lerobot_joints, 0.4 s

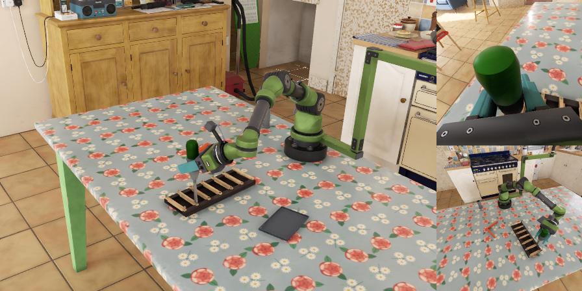R joints -17 58 19 58 -110 101 -101, 602 79 158, 42 -77 -48, -86 -50 5, 42. Camera 1245 1129 814, -53 -73 -43, -82 58 2
{"j1.pos": -16.6, "j2.pos": 57.6, "j3.pos": 19.1, "j4.pos": 58.0, "j5.pos": -109.9, "j6.pos": 100.8, "j7.pos": -101.2, "grip.pos": 45}

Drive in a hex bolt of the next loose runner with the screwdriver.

{"j1.pos": -16.7, "j2.pos": 57.3, "j3.pos": 18.9, "j4.pos": 57.9, "j5.pos": -109.8, "j6.pos": 100.9, "j7.pos": -101.5, "grip.pos": 35}
